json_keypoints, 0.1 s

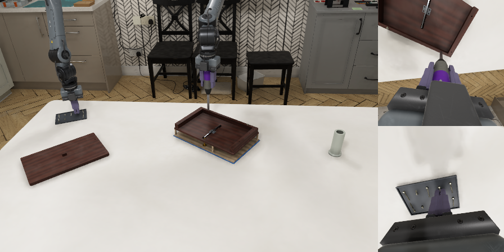R -32 -462 25, 0 0 -100, -7 100 0, 2. L 214 147 196, -1 0 -100, -61 -79 0, 35. Base. Camera 1465 -169 812, -83 15 -54, 20 98 -5
{"right": {"points": [-31.6, -462.1, 145.2, -31.3, -472.8, 25.2, -32.8, -451.4, 25.2]}, "left": {"points": [215.5, 146.5, 316.4, 197.6, 124.9, 196.5, 231.4, 168.3, 196.3]}, "base": [0.0, 0.0, 0.000]}

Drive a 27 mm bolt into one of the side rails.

{"right": {"points": [-23.5, -455.8, 160.7, -25.7, -461.2, 40.5, -26.1, -441.2, 41.2]}, "left": {"points": [214.0, 147.3, 311.1, 199.9, 129.9, 191.0, 227.6, 165.4, 191.1]}}
